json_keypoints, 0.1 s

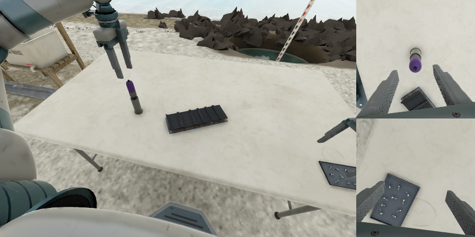R 482 -499 850, -1 1 -100, 94 33 0, 124. L 587 368 1015, -1 0 -100, 100 1 -1, 70. Base. Head 14 50. Camera 129 18 1329, 62 16 -77, 24 -97 0
{"right": {"points": [483.1, -500.1, 969.6, 414.5, -522.9, 849.8, 550.2, -475.5, 849.3]}, "left": {"points": [588.2, 367.5, 1134.8, 632.4, 368.1, 1014.6, 542.5, 367.3, 1015.1]}, "base": [0.0, 0.0, 0.000], "head": [0.245, 0.873]}

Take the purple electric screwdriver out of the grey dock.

{"right": {"points": [470.3, -550.3, 968.4, 397.6, -562.1, 848.8, 542.0, -538.5, 848.1]}, "left": {"points": [588.3, 367.6, 1134.8, 632.4, 368.0, 1014.5, 542.6, 367.3, 1015.1]}, "head": [0.242, 0.874]}
